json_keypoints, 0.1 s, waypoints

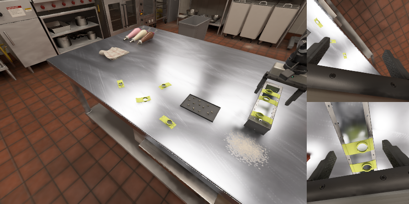R 524 -475 71, 0 0 -100, 66 75 0, 96. L 342 216 456, 0 0 -100, 0 100 0, 110. Base. Head 0 45. Camera 121 0 438, 71 0 -71, 0 -100 0
{"right": {"points": [524.4, -474.7, 191.3, 486.2, -518.9, 71.5, 562.4, -431.3, 71.2]}, "left": {"points": [341.2, 216.5, 575.8, 341.4, 281.3, 455.7, 341.7, 151.3, 455.9]}, "base": [0.0, 0.0, 0.000], "head": [0.002, 0.784]}

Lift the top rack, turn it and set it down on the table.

{"right": {"points": [524.1, -474.6, 188.6, 486.9, -517.4, 68.8, 561.7, -432.9, 68.5]}, "left": {"points": [342.0, 215.9, 575.9, 342.3, 280.7, 455.8, 342.2, 150.7, 456.1]}, "base": [0.0, 0.1, 0.000], "head": [-0.002, 0.771]}
